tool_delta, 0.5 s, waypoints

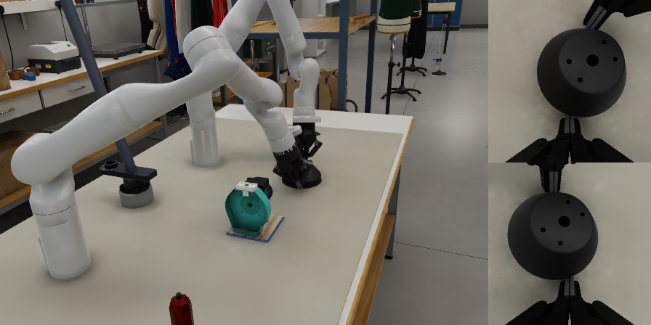R 135 574 1165, 33 93 18, 90 -25 -37, 0. L 169 576 1320, -4 97 -24, -100 -5 -3, 0. Camera 605, -2 39 92, 100 6 0

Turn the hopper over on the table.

R506498486514504506501 L506506489485503494500
